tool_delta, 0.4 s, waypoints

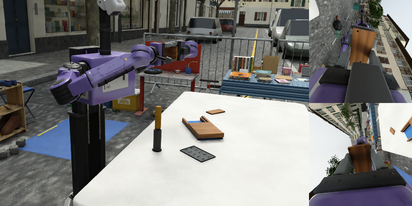R 75 156 1380, 61 1 79, -1 100 -1, 58. L 65 156 1421, -61 -1 -79, 1 -100 1, 58. Base. Camera 1392, 1 28 96, 100 -3 0

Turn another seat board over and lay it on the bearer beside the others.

R500500500500500500490 L500501500500500500490 B500500500
